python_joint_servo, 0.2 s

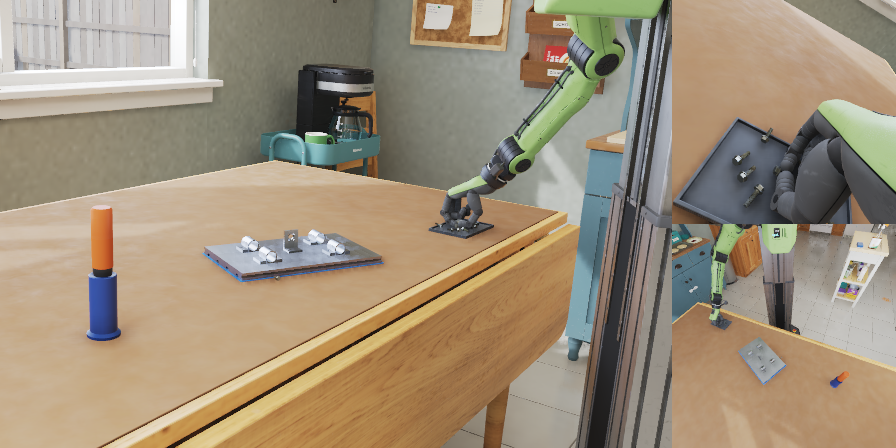R joints -36 40 63 5 68, 174 -512 -2, 9 10 -99, 84 -54 2, 0, tips 17 38 105, 19 52 107, 6 43 72, -10 40 63. Torso joints 870. Base. Camera 349 1322 466, 6 -97 -25, -100 -7 5
arm.servo_j([-0.632, 0.696, 1.091, 0.088, 1.195])
arm.gripper.move(0.000)
arm.move_thumb(0.017, 0.038, 0.105)
arm.move_index(0.019, 0.052, 0.107)
arm.move_middle(0.006, 0.043, 0.072)
arm.move_ring(-0.010, 0.040, 0.063)
torso.move(0.870)
base.move(0.000, 0.000, 0.000)

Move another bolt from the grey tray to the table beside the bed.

arm.servo_j([-0.643, 0.705, 1.109, 0.078, 1.207])
arm.move_thumb(0.018, 0.041, 0.104)
arm.move_index(0.019, 0.050, 0.106)
arm.move_middle(0.006, 0.043, 0.069)
arm.move_ring(-0.010, 0.040, 0.061)
